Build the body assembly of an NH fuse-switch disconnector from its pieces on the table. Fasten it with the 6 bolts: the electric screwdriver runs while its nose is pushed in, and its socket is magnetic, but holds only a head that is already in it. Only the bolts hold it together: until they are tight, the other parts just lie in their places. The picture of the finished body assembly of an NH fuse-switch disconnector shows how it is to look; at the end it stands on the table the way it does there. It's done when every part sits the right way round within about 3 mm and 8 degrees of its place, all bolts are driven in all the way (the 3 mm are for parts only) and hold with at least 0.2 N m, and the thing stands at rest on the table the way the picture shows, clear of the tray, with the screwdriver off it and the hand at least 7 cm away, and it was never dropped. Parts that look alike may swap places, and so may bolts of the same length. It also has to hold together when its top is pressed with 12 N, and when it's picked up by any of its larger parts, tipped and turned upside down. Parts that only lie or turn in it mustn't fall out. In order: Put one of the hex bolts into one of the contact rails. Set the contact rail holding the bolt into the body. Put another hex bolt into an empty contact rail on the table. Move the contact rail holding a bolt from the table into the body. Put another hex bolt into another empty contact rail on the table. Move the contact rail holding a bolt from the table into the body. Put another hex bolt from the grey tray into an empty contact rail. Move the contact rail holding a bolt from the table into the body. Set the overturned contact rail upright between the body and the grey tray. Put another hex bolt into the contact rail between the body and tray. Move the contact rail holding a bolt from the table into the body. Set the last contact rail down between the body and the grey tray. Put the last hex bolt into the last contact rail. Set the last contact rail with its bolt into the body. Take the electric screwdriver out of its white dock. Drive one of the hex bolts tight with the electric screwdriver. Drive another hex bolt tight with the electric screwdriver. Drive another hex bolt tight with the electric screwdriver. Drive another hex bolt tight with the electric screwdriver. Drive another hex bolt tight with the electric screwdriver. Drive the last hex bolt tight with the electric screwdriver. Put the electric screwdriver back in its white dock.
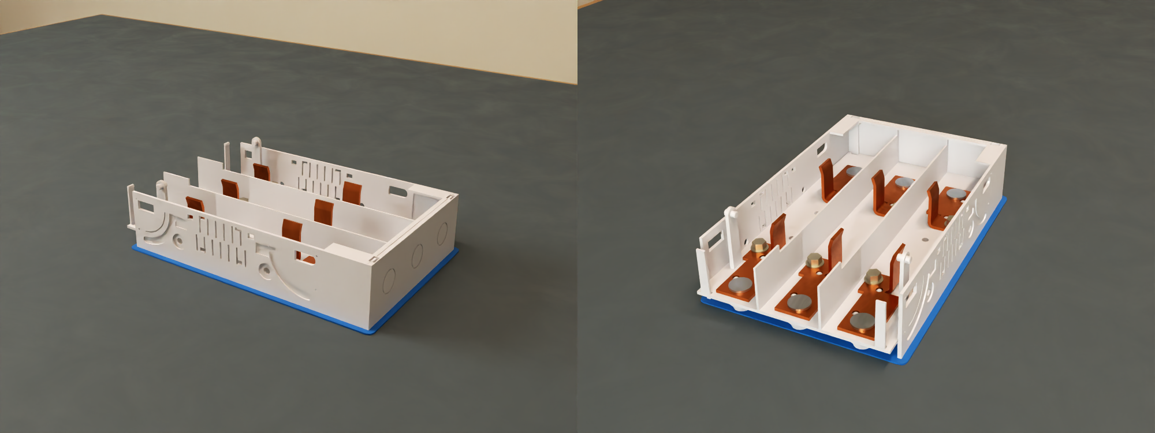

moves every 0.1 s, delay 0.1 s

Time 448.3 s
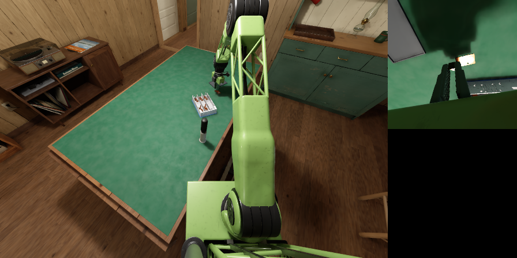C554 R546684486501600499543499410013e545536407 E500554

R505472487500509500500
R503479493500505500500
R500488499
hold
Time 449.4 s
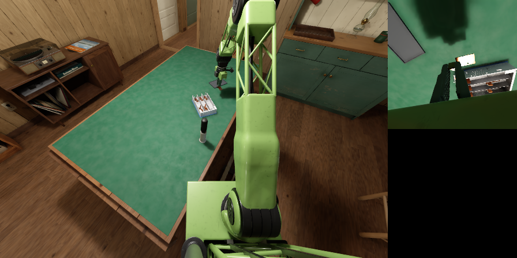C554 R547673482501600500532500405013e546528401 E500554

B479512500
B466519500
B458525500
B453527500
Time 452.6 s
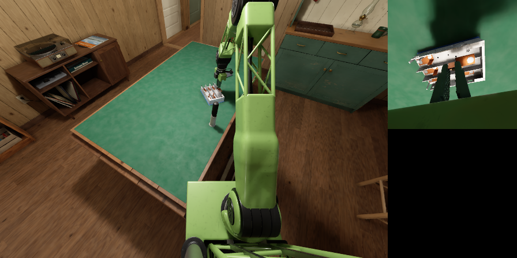C554 R547677481501600500532500405013e546530403 E500554

hold
hold
hold
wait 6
R500500500499500500500
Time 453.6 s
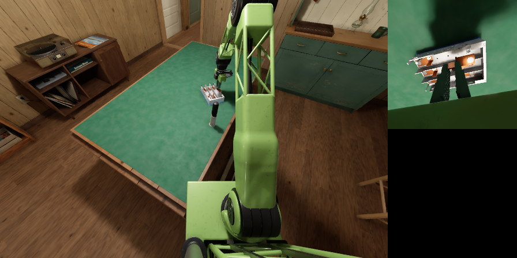C554 R547677481501600500532500405013e546530403 E500554

hold
hold
hold
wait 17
R500506500
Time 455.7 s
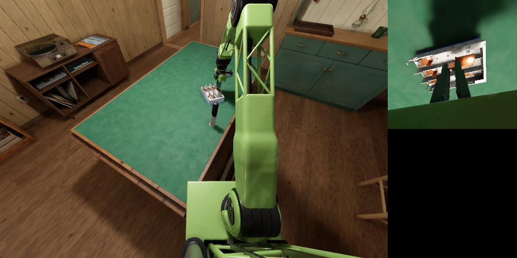C554 R547678481501600499532499405013e546531403 E500554

R500515501
R500520500
R500519498
R500516495
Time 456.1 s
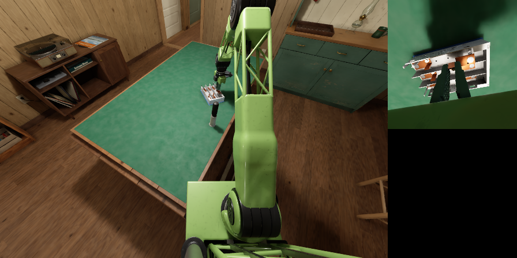C554 R547684481501600499532499405013e546535406 E500554

R500514492
R501510494
R501506498
R500503500
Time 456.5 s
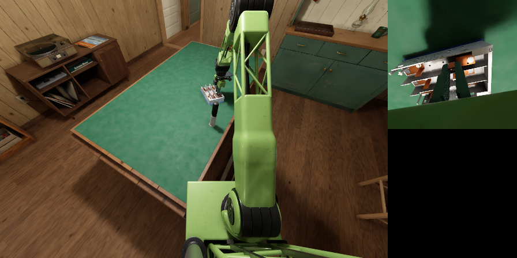C554 R547690479501600499532499405013e546537407 E500554

hold
hold
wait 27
R501500501
hold
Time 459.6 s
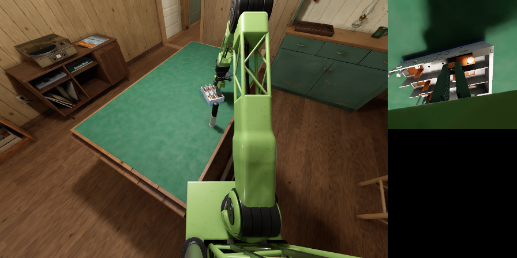C554 R547690479501600499532499405013e546537408 E500554

hold
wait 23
R500503500
R500507500
R500508500e500508499
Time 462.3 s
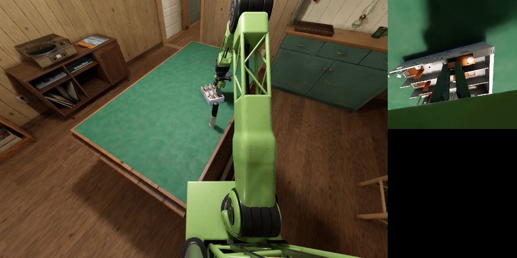C554 R547691479501600499532499405013e546538408 E500554

R500504500
hold
hold
hold
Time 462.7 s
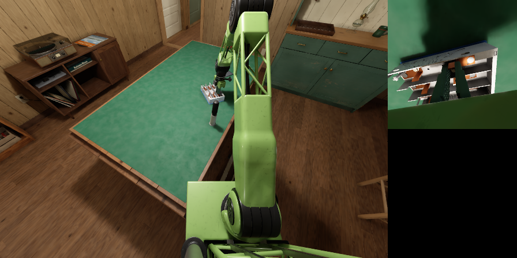C554 R547690479501600499532499405013e546537408 E500554

hold
hold
hold
hold
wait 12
